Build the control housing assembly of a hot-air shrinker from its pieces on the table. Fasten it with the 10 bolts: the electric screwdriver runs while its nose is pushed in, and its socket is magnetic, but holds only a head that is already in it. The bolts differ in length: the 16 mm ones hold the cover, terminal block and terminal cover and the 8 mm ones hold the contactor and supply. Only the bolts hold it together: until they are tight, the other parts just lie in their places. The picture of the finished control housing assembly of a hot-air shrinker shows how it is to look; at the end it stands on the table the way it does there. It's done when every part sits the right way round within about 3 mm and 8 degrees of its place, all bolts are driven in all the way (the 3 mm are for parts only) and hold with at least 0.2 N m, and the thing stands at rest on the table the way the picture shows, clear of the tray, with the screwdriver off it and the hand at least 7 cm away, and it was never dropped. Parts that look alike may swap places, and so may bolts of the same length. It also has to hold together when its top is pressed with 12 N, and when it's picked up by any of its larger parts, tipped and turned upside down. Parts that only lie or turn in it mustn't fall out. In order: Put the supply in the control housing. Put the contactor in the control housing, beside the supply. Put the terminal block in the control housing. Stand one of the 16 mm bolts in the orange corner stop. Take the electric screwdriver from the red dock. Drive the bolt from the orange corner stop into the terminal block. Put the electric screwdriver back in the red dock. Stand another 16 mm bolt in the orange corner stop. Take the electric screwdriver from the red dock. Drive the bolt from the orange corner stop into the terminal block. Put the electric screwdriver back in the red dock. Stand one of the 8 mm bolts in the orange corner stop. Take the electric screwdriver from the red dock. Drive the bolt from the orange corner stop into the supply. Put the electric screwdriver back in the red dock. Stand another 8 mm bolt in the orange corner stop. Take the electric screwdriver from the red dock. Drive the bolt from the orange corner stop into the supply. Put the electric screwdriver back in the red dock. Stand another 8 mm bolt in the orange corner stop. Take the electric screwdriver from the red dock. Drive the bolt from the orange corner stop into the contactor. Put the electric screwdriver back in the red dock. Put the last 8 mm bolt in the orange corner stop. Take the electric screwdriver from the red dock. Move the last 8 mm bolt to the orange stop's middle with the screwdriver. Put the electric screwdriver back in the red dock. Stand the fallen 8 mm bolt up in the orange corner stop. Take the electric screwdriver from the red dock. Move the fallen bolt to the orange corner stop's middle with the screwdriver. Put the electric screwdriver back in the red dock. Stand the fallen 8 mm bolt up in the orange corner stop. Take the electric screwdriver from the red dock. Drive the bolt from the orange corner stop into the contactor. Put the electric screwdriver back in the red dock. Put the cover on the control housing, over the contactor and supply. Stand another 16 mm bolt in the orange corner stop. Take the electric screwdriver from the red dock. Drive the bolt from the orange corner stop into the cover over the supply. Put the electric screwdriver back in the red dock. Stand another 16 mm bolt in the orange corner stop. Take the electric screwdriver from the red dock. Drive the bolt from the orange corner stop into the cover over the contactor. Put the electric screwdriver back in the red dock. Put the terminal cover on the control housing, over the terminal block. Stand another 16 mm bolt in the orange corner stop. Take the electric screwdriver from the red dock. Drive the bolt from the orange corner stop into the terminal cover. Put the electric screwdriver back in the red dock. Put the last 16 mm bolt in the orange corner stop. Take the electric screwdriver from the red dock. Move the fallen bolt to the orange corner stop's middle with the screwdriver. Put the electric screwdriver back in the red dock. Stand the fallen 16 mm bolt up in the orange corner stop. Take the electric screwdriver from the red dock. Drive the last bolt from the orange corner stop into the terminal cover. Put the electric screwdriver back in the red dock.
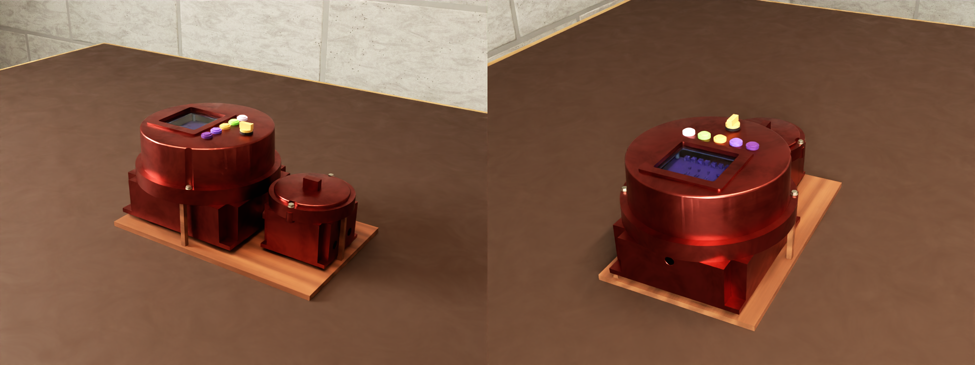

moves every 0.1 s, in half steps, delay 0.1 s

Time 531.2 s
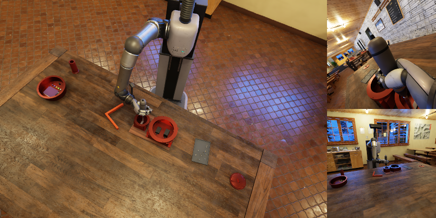C558 R507751401598519502501502400000t514544599i519547604m503541601r489544602e483677444

hold
hold
hold
hold
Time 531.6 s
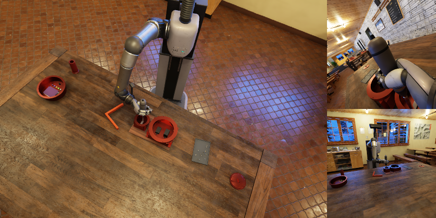C558 R507751401598519502501502400000t514544599i519547604m503541601r489544602e483677444

hold
hold
hold
hold
